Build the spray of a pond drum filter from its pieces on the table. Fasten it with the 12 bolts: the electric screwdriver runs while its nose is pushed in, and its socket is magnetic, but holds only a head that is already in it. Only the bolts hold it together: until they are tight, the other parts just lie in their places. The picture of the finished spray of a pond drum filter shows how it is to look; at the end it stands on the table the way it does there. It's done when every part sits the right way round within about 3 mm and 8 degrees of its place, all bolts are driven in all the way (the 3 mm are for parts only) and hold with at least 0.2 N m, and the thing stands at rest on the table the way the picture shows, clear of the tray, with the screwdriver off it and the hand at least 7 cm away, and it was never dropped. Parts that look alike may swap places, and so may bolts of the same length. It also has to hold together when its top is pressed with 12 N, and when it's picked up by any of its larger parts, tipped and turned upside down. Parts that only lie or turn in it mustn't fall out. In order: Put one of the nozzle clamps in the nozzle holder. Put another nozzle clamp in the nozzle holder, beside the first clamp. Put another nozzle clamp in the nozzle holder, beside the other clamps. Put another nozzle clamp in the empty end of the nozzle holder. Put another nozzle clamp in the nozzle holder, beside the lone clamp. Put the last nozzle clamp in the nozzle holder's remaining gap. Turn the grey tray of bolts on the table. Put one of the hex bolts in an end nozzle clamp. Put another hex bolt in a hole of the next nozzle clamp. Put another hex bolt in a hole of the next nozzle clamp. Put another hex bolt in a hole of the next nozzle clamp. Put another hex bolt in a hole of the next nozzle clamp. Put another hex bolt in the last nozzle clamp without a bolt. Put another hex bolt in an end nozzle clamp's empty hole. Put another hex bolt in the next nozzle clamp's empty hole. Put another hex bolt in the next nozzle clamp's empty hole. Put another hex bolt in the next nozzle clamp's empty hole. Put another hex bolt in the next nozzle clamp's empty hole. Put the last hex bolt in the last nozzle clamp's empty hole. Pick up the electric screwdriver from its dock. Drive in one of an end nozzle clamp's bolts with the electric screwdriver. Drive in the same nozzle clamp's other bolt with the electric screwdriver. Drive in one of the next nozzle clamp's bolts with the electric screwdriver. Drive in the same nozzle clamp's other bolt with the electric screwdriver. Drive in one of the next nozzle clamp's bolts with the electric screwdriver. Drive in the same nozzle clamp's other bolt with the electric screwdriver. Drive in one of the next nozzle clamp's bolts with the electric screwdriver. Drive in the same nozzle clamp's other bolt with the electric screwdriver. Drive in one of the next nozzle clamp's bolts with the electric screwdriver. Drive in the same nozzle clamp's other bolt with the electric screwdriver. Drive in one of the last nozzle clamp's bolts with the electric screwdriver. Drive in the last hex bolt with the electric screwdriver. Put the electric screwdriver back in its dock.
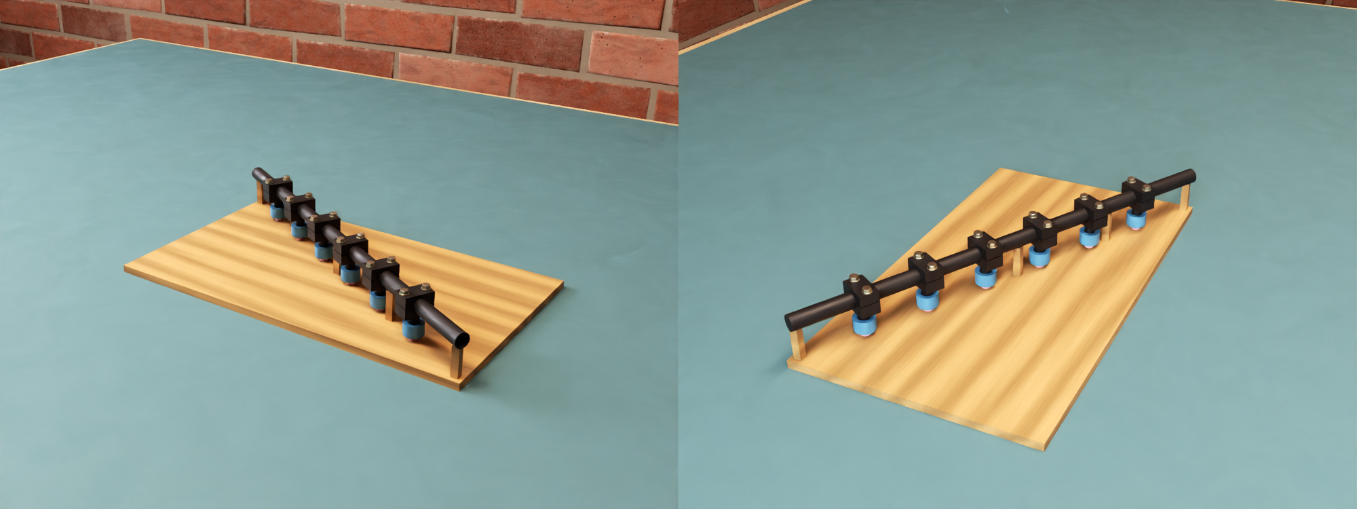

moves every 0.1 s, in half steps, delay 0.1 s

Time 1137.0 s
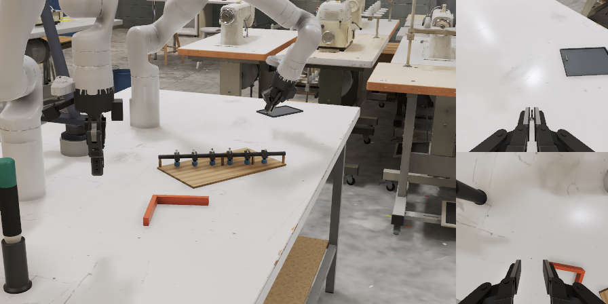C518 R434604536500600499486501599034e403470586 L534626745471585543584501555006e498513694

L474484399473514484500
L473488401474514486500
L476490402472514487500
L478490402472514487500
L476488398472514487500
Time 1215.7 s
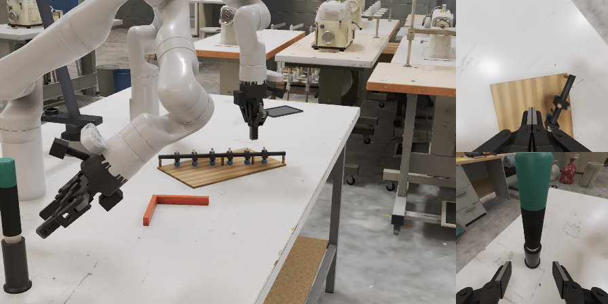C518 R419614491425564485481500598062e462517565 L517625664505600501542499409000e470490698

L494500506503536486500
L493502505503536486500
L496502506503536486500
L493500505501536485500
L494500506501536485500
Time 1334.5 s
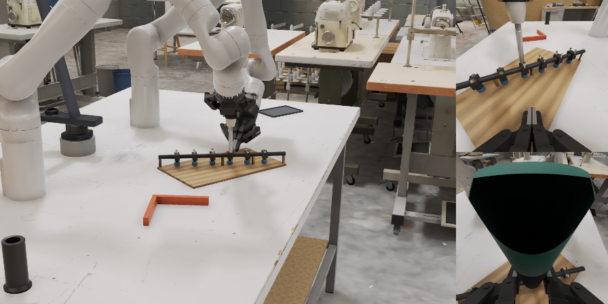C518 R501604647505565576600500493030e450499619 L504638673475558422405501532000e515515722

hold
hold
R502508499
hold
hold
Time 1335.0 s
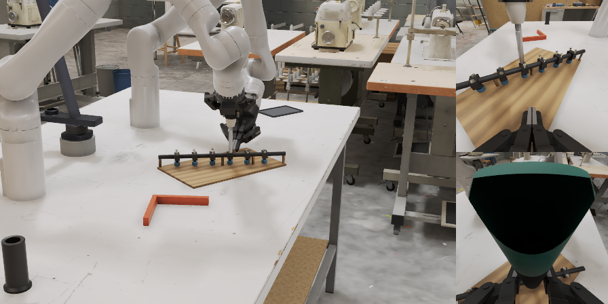C518 R501604647505565576600500493030e450499619 L504638673475558422405501532000e515515722

R499508498
hold
hold
R502508499
hold
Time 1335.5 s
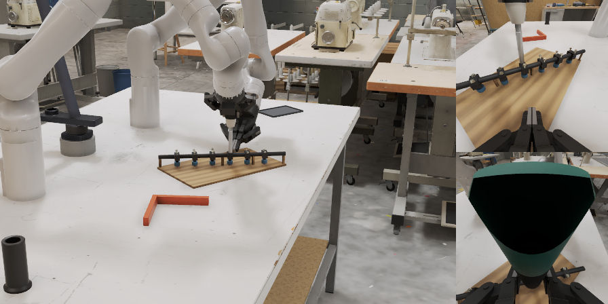C518 R501604647505564576600500493030e450499619 L504638673475558422405501532000e515515722

hold
R502510499
hold
hold
hold
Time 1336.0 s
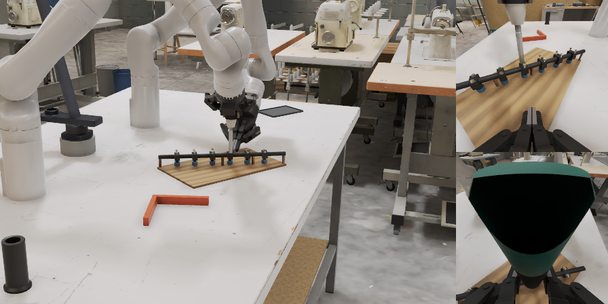C518 R501605647505565576600500493030e450499619 L504638673475558422405501532000e515515722

hold
R500510500
hold
hold
hold
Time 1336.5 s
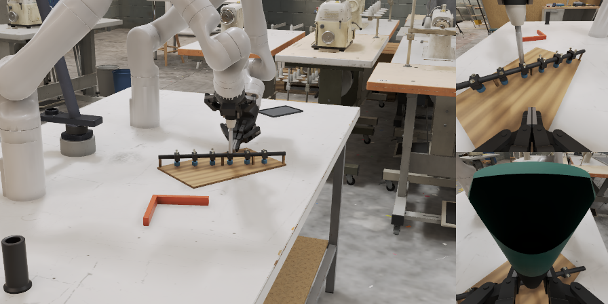C518 R501605647505565576600500493030e450499619 L504638673475558422405501532000e515515722

R500510500
hold
hold
hold
hold
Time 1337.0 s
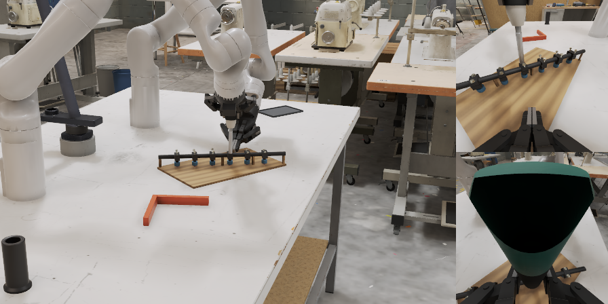C518 R501605647505565576600500494030e450500619 L504638673475558422405501532000e515515722

hold
hold
hold
hold
hold
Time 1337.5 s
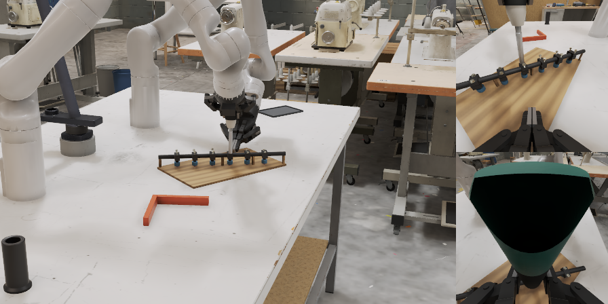C518 R501605647505565576600500493030e450499619 L504638673475558422405501532000e515515722

hold
hold
hold
hold
hold
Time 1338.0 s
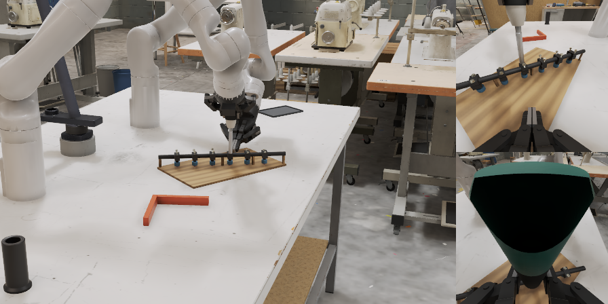C518 R501605647505565576600500493030e450499619 L504638673475558422405501532000e515515722

hold
hold
hold
hold
hold
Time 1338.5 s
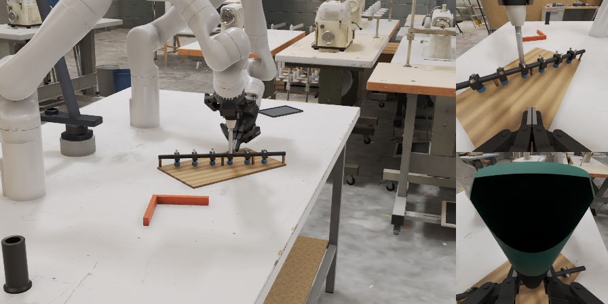C518 R501605647505565576600500493030e450499619 L504638673475558422405501532000e515515722

hold
hold
hold
hold
hold
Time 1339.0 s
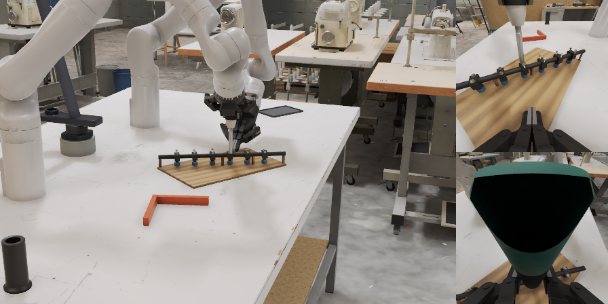C518 R501605647505565576600500493030e450499619 L504638673475558422405501532000e515515722

hold
hold
hold
hold
hold
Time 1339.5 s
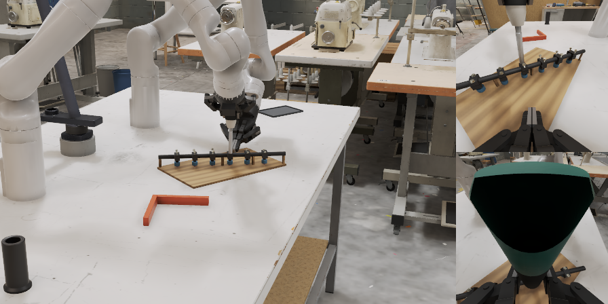C518 R501605647505565576600500493030e450499619 L504638673475558422405501532000e515515722

hold
R501506502
R501500502
R501494502
R501488502e494498506
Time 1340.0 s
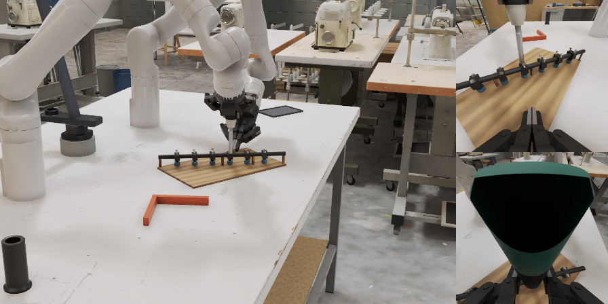C518 R501605647505565576600500493030e450499619 L504638673475558422405501532000e515515722

R501482504
R501474508
R499478515
R497490516
R498494518
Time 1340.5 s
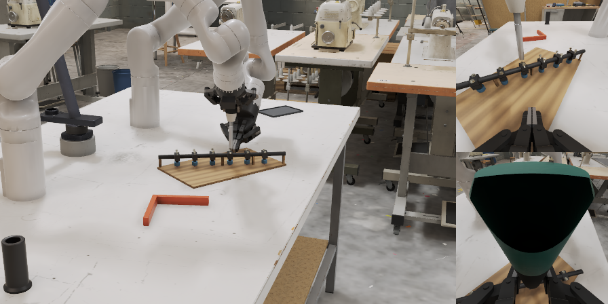C518 R501601649506565576600499493030e447497621 L504638673475558422405501532000e515515722

R499496515
R499498509
hold
hold
hold
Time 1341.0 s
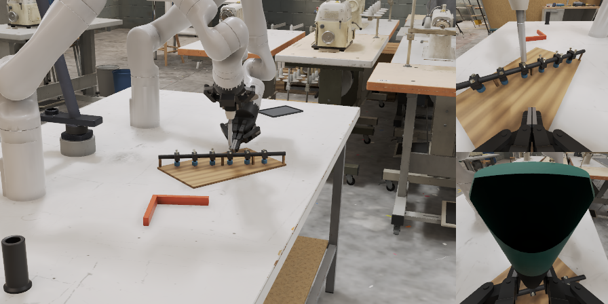C518 R500600652506565576600499493030e446496622 L504638673475558422405501532000e515515722

hold
hold
hold
hold
hold
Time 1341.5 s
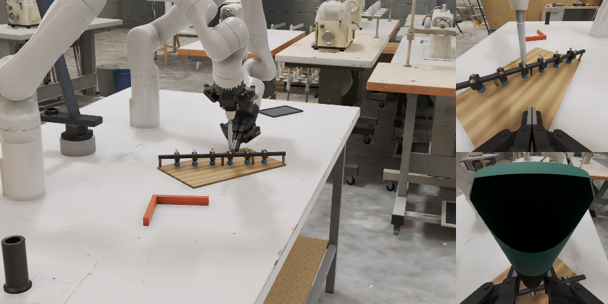C518 R500600652506565576600499493030e446496622 L504638673475558422405501532000e515515722

hold
hold
hold
hold
hold
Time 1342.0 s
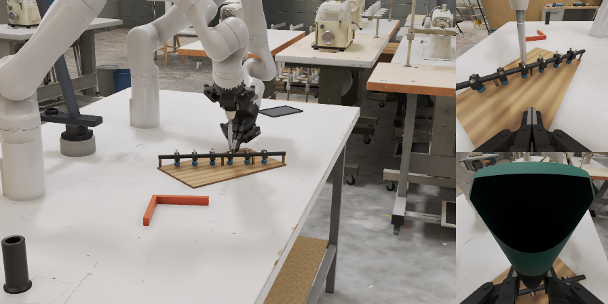C518 R500600652506565576600499493030e446496622 L504638673475558422405501532000e515515722

hold
hold
hold
hold
hold
